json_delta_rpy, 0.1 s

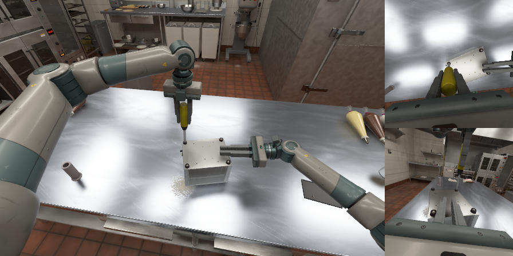R 597 -47 179, 0 99 -17, 100 0 -1, 15. L 638 125 295, 0 1 -100, 0 -100 -1, 32. Camera 137 12 738, 71 11 -69, 15 -99 0

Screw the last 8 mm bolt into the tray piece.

{"left": {"grip": 0.18}}
